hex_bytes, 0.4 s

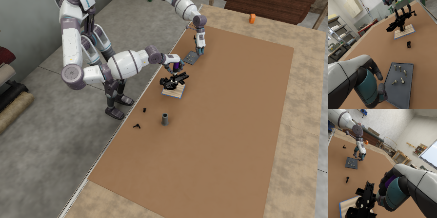R 67 1062 1100, 17 98 6, 90 -18 39, 25, tips 21 38 152, 33 82 154, 9 83 154. L 276 1237 1472, 0 100 0, -21 0 98, 3, tips 24 -42 134, 27 -75 135, 8 -55 92. Base. Camera 2033, 0 80 59, 100 0 0

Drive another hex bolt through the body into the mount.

8347A381576C78E7EDEAA8008008008008008008008008007FE80A7FF800800800FA6800800800800800800800800800800800800
